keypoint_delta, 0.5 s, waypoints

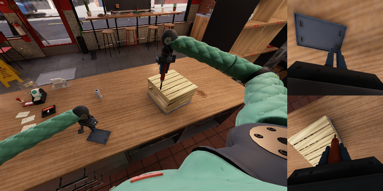R 137 397 602, 0 100 -1, -97 0 -25, 30. L -376 728 351, 0 100 0, -98 0 20, 10. Base. Head -21 46. Camera 1522, 0 72 69, 100 0 0

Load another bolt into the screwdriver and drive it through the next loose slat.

R501503500491500497510500502 B500500500
